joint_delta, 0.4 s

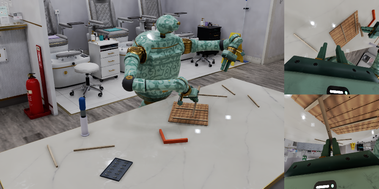R joints 79 44 -72 98 -90 70 90, 521 -79 124, -5 74 -67, -93 -27 -23, 8. L joints 97 66 -67 110 147 -106 76, 469 251 249, 1 -47 -88, -7 -88 47, 30. Torso joints 230. Base. Camera 1596 -1322 816, -74 56 -38, 61 79 0

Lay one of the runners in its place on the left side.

R576472418502401565224492 L642502409463576217618500 B500500500
